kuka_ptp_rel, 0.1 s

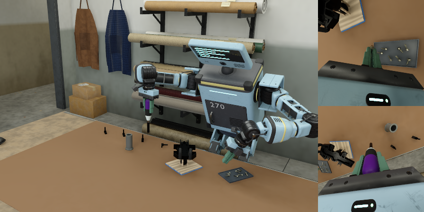R joints 130 49 -81 95 -81 106 -121, 528 -284 265, 0 0 -100, -19 -98 0, 34. L joints 102 53 -79 106 94 -64 86, 514 172 87, 8 -48 -87, -59 68 -43, 4. Torso joints 367. Base. Camera 1859 638 822, -80 -51 -31, -54 84 2

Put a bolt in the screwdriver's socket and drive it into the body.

R: PTP_REL {A1 0.18, A2 -2.76, A3 0.18, A4 0.34, A5 0.37, A6 -0.34, A7 1.63}
R: GRIP(0.2)
L: PTP_REL {A1 -1.51, A2 0.70, A3 1.18, A4 0.06, A5 2.63, A6 2.53, A7 4.66}
L: GRIP(0.0)
